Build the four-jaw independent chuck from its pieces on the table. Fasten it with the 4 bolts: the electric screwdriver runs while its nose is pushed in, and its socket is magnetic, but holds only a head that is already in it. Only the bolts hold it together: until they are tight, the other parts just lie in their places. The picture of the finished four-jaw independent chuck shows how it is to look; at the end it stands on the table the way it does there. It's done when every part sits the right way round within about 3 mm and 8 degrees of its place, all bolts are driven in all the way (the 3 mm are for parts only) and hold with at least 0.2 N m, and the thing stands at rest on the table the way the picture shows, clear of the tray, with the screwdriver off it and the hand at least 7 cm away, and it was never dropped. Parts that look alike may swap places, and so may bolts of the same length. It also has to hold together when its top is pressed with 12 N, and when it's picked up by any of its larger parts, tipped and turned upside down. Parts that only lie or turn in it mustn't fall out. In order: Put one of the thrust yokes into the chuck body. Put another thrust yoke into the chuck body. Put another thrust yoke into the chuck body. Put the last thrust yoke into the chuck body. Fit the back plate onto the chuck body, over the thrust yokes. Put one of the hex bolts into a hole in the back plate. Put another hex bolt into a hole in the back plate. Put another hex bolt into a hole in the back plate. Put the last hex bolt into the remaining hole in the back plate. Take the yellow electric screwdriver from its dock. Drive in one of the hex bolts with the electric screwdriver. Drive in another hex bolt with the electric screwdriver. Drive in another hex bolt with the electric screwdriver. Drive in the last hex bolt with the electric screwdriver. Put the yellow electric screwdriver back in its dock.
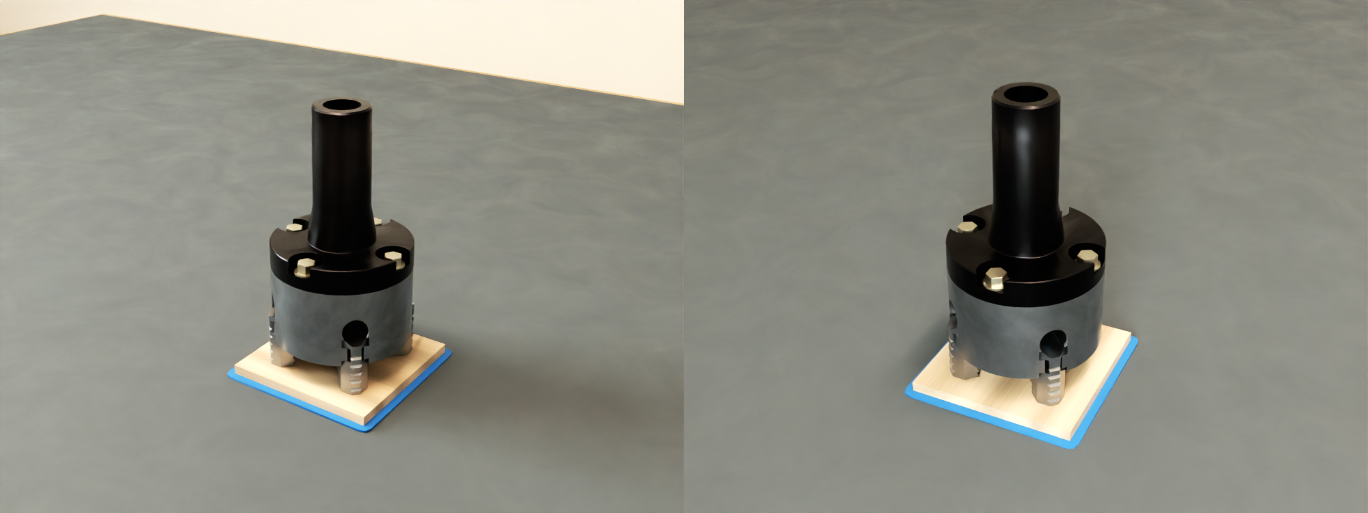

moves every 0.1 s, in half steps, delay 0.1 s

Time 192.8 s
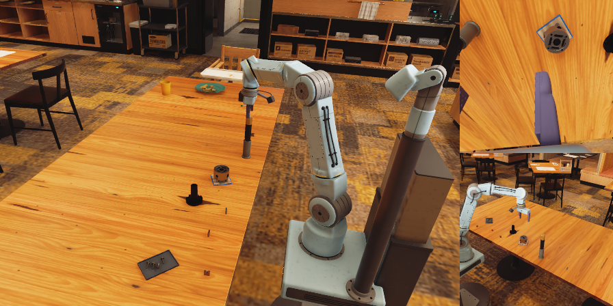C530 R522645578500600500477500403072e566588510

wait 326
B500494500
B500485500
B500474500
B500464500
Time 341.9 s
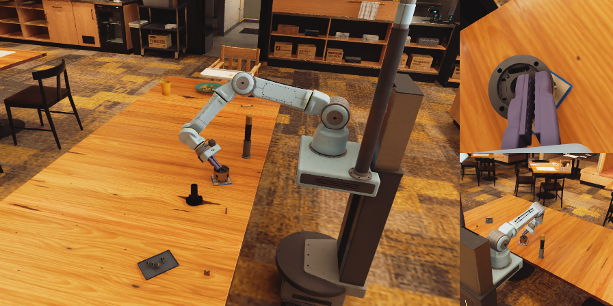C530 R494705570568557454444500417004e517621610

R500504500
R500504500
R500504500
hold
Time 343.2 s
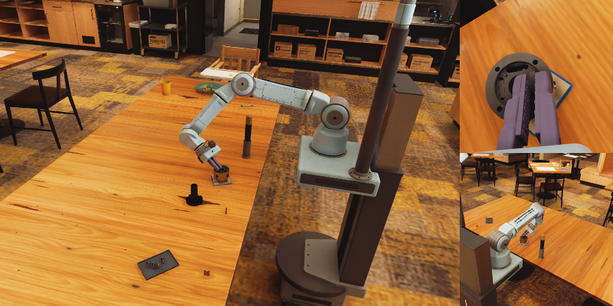C530 R494706570568557454444500417015e517622610

hold
hold
R499502497
R498500495
R496498494
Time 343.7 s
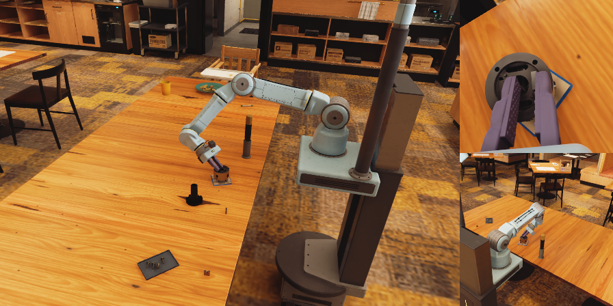C530 R493706570568557454444500417016e517622609

R498498495
hold
hold
hold
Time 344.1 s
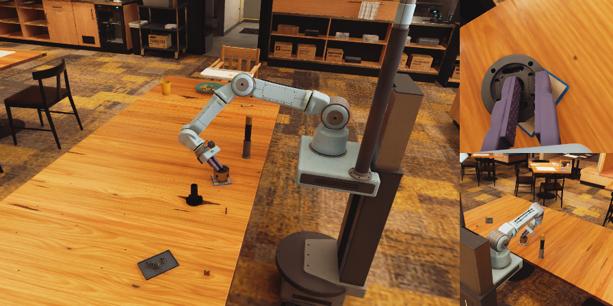C530 R493706569568557454444500417016e517622609

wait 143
R497496501
R497488501501500503500
R496478499504498508500
R496472492508496512500
R497470480511494517500
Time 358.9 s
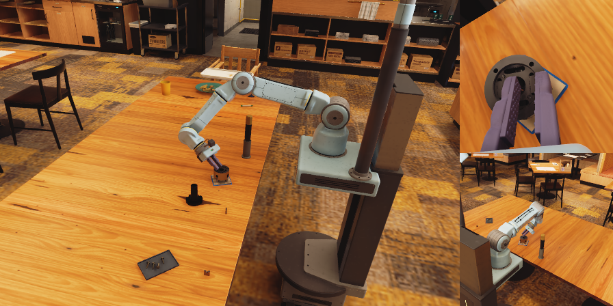C530 R492703569567560455445500417016e517619609

R502472467513492522500
R505480451516492527500
R507490434519492530500e512438451
R510498427519490530500
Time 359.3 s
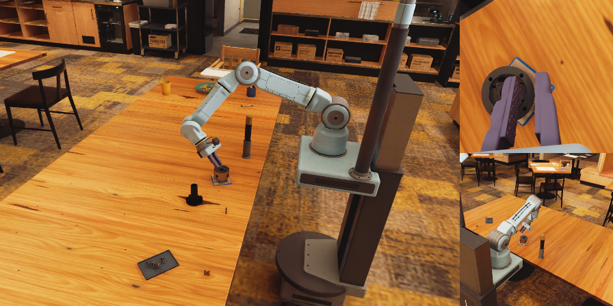C530 R493698561558574465449499414016e519605602

R509500424516490532500
R509498422516490532500
R509498424515490533500
R510500427515490533500
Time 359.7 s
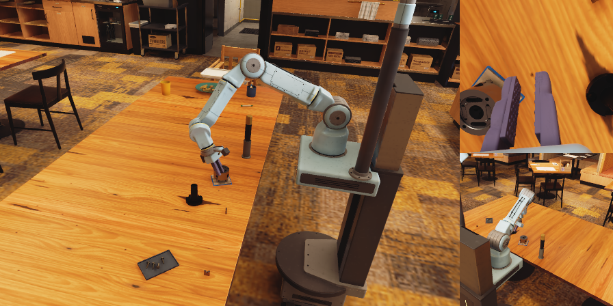C530 R495698545540589480456500410016e522594587

R511500423515490533500
R511498423515490533500
R512498428514490533500
R512498428513490535500
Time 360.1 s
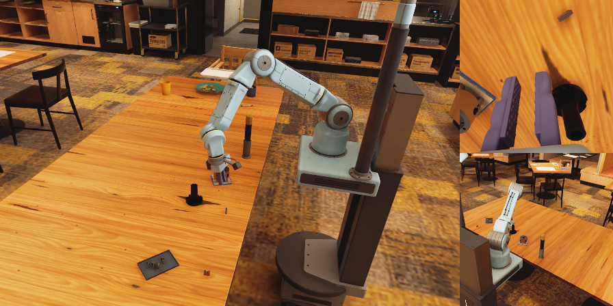C530 R497698528517598493463500407016e529586567

R512498428513490535500
R512498428511490534500
R510500427511492534500
R511498425511490534500
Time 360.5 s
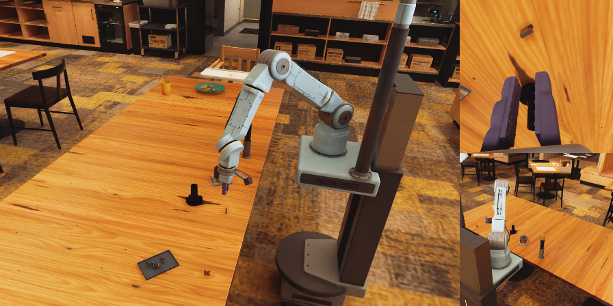C530 R500698512492600502471500404016e540581544

R511498425509490533500e577508396
R508498431508490535500
R508500431508492535500
R512498434508492531500
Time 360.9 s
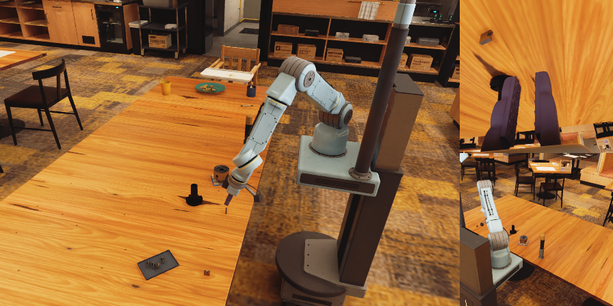C530 R502697496466594507478499402016e558583520

R508498443507492528500
R506498455504494525500
R505500468503496516500
R502500482503498510500
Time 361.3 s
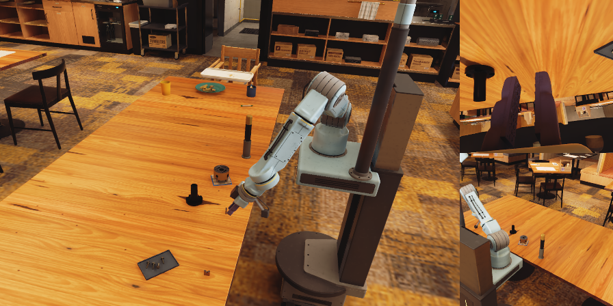C530 R504697483447584508484500401016e577590503

hold
hold
hold
hold
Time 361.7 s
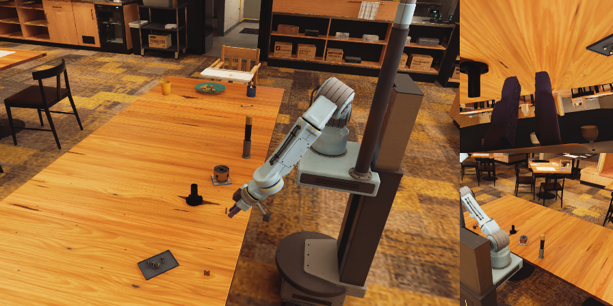C530 R504697481443582509485500401016e580592500

hold
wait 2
B500504500
B501514500
R499502497 B501527500
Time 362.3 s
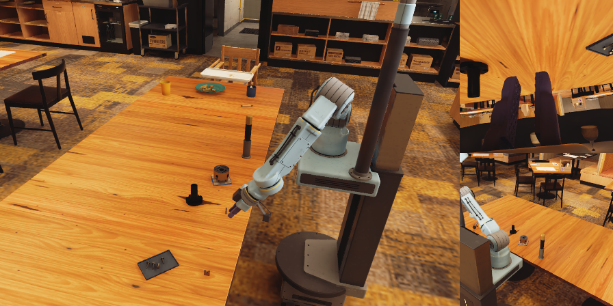C530 R504696480443582509485500401016e580592499

B500540500
B500550500
B500555500
B500556500
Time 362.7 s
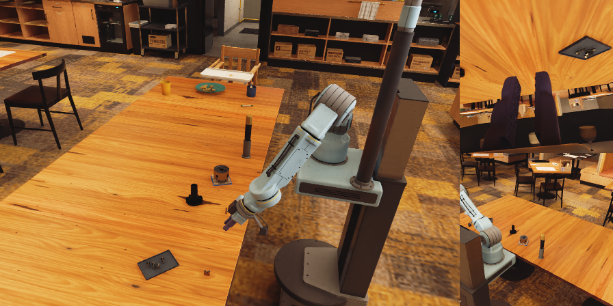C530 R500697462443582509485500401016e576592484

B500554500
B500547500
B500536500
B500522500
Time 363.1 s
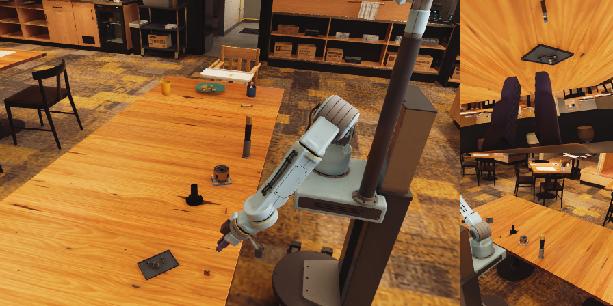C530 R495697440443582509485500401016e571592461

B500509500
hold
hold
hold
